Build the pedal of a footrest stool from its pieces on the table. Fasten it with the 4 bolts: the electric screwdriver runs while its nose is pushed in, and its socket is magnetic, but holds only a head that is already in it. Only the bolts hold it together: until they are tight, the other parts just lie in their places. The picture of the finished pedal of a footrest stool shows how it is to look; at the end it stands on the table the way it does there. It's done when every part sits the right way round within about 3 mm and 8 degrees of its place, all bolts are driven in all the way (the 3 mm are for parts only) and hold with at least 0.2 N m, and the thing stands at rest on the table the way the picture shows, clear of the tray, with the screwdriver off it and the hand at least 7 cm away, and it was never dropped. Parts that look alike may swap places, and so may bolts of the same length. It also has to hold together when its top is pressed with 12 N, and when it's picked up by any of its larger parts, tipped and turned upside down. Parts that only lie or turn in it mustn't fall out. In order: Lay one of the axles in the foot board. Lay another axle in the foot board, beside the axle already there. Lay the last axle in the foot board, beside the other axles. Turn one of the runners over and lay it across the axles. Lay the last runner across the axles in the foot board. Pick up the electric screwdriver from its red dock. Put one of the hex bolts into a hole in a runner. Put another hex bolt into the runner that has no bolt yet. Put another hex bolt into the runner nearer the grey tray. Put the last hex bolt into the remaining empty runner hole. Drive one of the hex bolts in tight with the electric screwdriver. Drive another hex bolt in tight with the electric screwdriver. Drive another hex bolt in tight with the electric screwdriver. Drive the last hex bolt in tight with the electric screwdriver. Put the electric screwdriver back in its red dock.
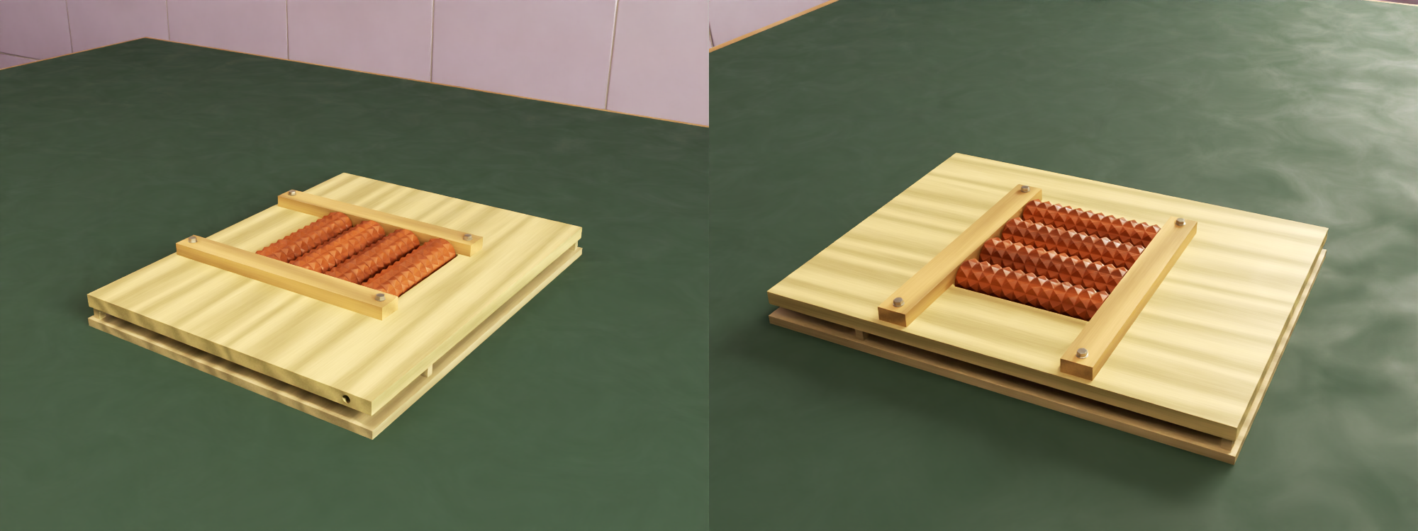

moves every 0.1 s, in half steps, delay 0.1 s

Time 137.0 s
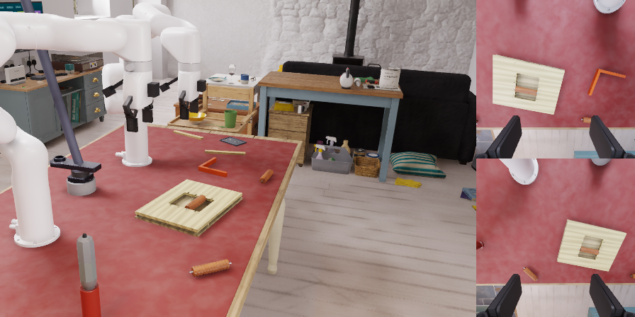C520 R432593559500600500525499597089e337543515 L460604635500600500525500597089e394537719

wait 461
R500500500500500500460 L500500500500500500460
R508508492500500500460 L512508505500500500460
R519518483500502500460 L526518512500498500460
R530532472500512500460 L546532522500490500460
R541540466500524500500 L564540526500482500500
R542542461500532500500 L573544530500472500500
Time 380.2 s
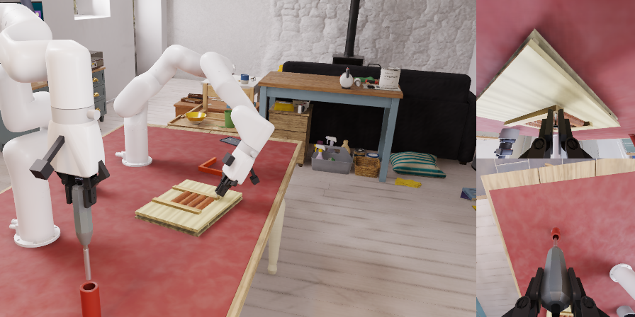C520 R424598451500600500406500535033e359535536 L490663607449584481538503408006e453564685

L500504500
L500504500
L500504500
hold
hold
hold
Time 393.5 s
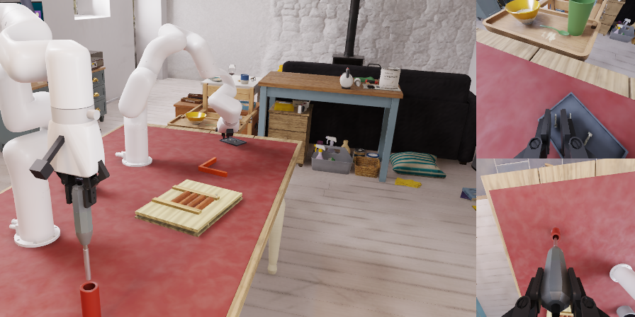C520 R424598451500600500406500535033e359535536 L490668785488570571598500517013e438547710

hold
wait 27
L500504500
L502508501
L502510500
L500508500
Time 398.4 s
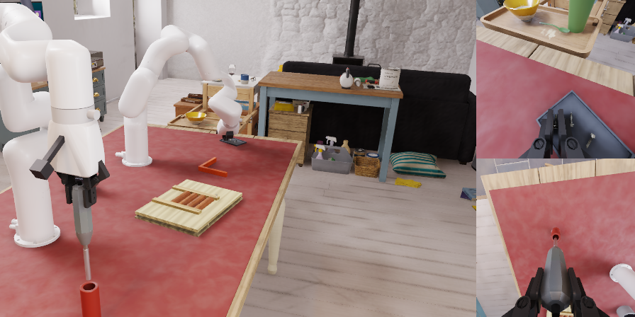C520 R424598451500600500406500535033e359535536 L491669785488569571598499517006e439548710

L500476500
L498486500
hold
hold
hold
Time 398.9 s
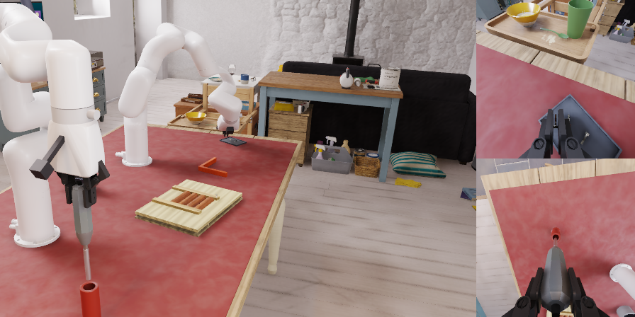C520 R424598451500600500406500535033e359535536 L491665785488570571598499518006e436546710

Le509504479
hold
hold
hold
hold
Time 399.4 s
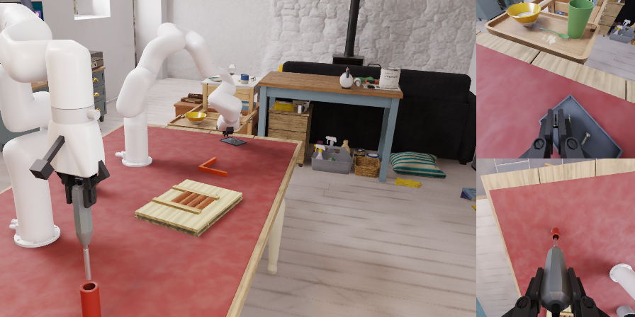C520 R424598451500600500406500535033e359535536 L491665785488570571598499518006e437547707

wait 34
L500496498
L501480494
L500464482
L499454453497502505500
L494456423496504509500
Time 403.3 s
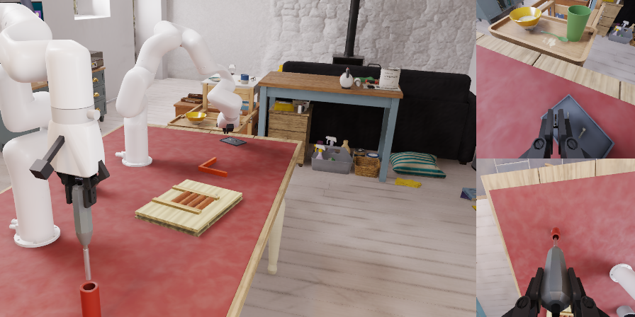C520 R424598451500600500406500535033e359535536 L490659780488570570599500517006e431543706

L495466400493508514500
L491482393490510519500
L495488384485516524500
L496490380482518529500
L493492383482518529500
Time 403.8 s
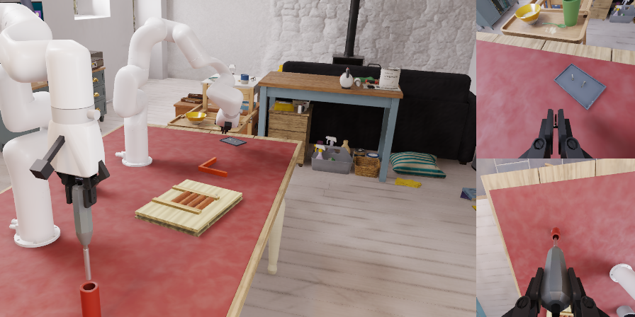C520 R424598451500600500406500535033e359535536 L489653753484575565598518504006e419538703

L489494385480520529500
L489496385480520527500
L489500385480520527500
L492504381480522527500
L493504384477522526500
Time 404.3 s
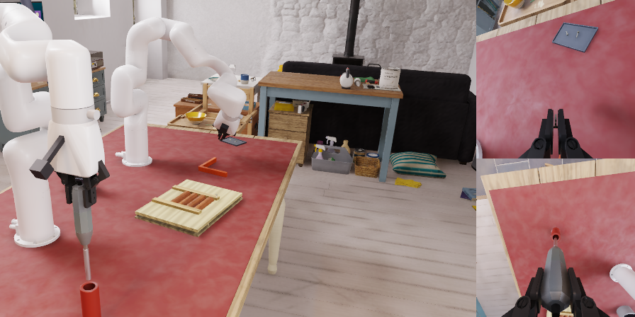C520 R424598451500600500406500535033e359535536 L486652724477580555590539482006e417538699

L489506383477522526500
L488506390477522524500
L490504389477522524500
L494498388476522522500
L494496386476522522500
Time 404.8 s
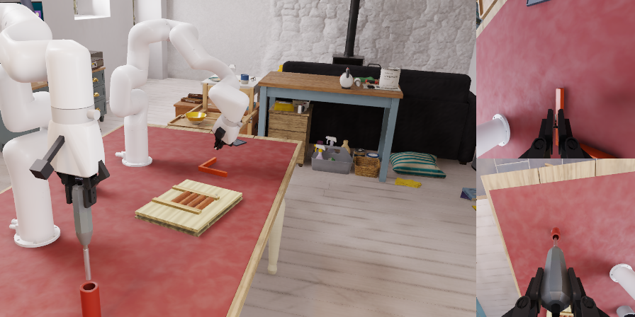C520 R424598451500600500406500535033e359535536 L484653695470584544574550456006e420539694

L489498385474524522500
L490498387476524522500
L491500383474524521500
L496504386476524518500
L498504389474522519500
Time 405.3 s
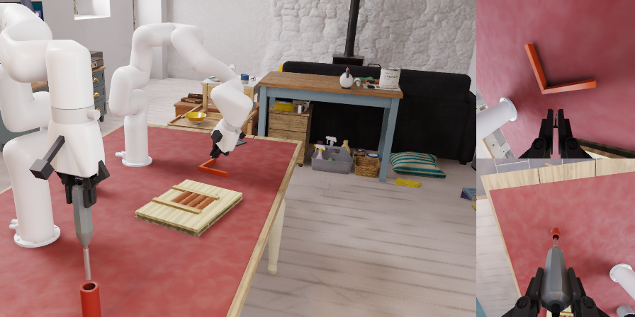C520 R424598451500600500406500535033e359535536 L482653665463587533553549431006e425542688

L495502382474524519500
L493498384473522517500
L492500387473524517500
L493502391473524515500
L495502390473524515500
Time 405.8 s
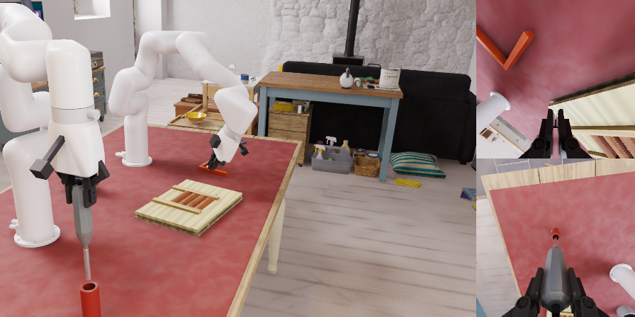C520 R424598451500600500406500535033e359535536 L480653635455587522528537411006e434549680

L495502390472522513500
L493502384470522513500
L491506383470522513500
L493506384472522511500
L493508384476520510500
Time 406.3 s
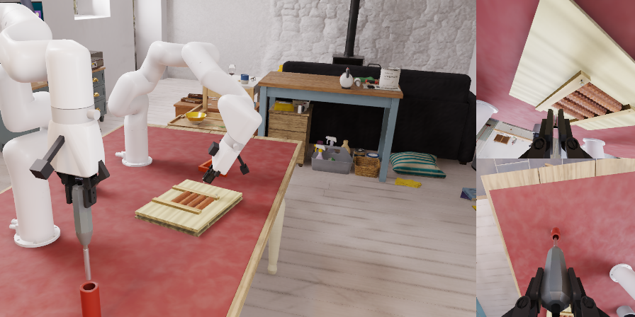C520 R424598451500600500406500535033e359535536 L478654606448585510505515401006e442560671

L495508382479516507500
L494514388485510506500
L494524405490506502500
L497532427494502501500
L496534458
